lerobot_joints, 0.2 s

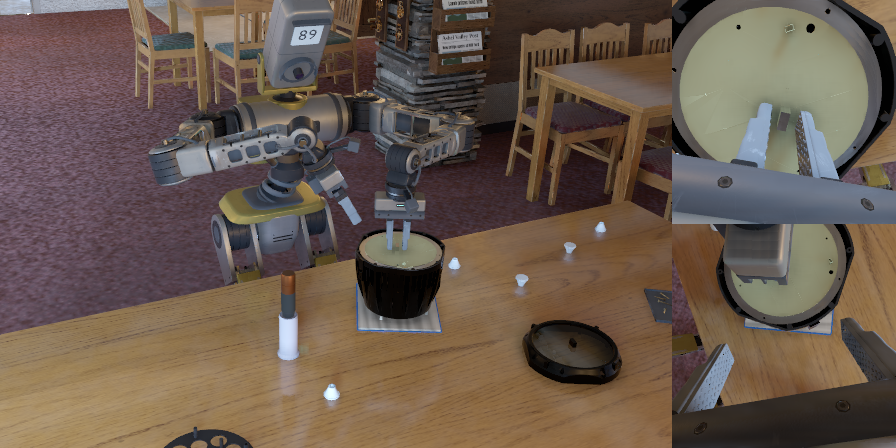R joints 97 35 -78 99 105 -75 -14, 452 -28 271, 9 50 -86, 99 -17 0, 100. L joints 93 26 -87 88 92 -94 35, 480 89 171, 1 0 -100, -45 -89 0, 24. Torso joints 348. Base. Camera 1844 -751 991, -81 40 -44, 44 90 2
{"right_j1.pos": 96.6, "right_j2.pos": 35.1, "right_j3.pos": -78.0, "right_j4.pos": 99.5, "right_j5.pos": 105.5, "right_j6.pos": -75.4, "right_j7.pos": -14.1, "right_grip.pos": 91, "left_j1.pos": 92.8, "left_j2.pos": 25.7, "left_j3.pos": -86.9, "left_j4.pos": 87.8, "left_j5.pos": 91.8, "left_j6.pos": -94.0, "left_j7.pos": 35.4, "left_grip.pos": 21, "t1.pos": 348.5, "forward.pos": 0.0, "left.pos": 0.0, "turn_left.pos": 0.0}

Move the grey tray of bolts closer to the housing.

{"right_j1.pos": 96.6, "right_j2.pos": 35.1, "right_j3.pos": -78.0, "right_j4.pos": 99.5, "right_j5.pos": 105.5, "right_j6.pos": -75.4, "right_j7.pos": -14.1, "right_grip.pos": 91, "left_j1.pos": 93.4, "left_j2.pos": 25.6, "left_j3.pos": -86.4, "left_j4.pos": 87.6, "left_j5.pos": 92.3, "left_j6.pos": -94.8, "left_j7.pos": 35.4, "left_grip.pos": 21, "t1.pos": 348.5, "forward.pos": -0.2, "left.pos": 0.0, "turn_left.pos": 0.0}
